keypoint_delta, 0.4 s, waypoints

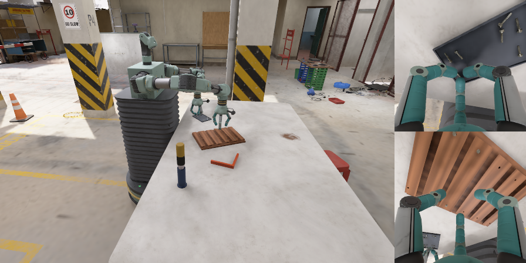R 158 611 1252, -1 100 0, -95 -1 -31, 59, tips 0 -38 147, 33 19 146, -32 18 147. L 0 685 1609, 0 100 0, 62 0 -79, 12, tips 0 14 133, 12 -7 133, -12 -7 133. Base. Camera 702, 0 47 88, 100 0 0

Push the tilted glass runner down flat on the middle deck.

R498503491501501500487496495t500496500i503502500m496502500 L500500500t500500500i500500499m500500500 B500500500
